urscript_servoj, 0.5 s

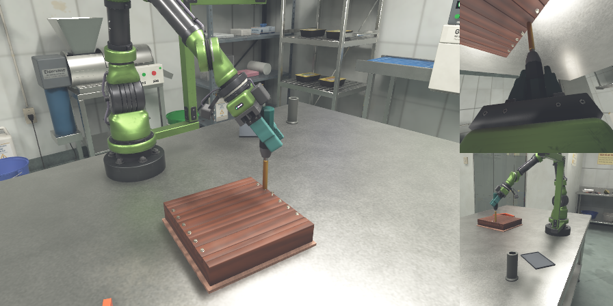R joints 11 5 24 126 39 24 -72, 402 154 173, 47 40 -79, -64 77 0, 33. Camera 847 -312 432, -72 56 -41, 62 78 -2
servoj([0.1836, 0.0859, 0.4190, 2.1941, 0.6810, 0.4192, -1.2529])
rq_move(166)

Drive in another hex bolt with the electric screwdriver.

servoj([0.1897, 0.0959, 0.4285, 2.2034, 0.7263, 0.3934, -1.2913])
rq_move(254)
